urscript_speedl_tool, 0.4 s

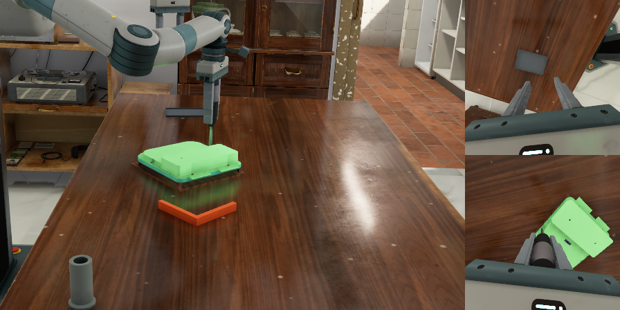R -39 525 1802, -1 100 1, -32 1 -95, 35. L -199 419 2284, 0 100 -1, -85 -1 -52, 60. Base. Camera 654, 1 33 94, 100 -4 0

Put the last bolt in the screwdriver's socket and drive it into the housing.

speedl(in_tool([-0.002, 0.001, 0.000, 0.00, 0.00, 0.00]), a=5) # right
rq_move(205) # right
speedl(in_tool([0.000, 0.000, 0.000, 0.00, 0.00, 0.00]), a=5) # left
rq_move(136) # left
set_base([0.000, 0.000, 0.000])
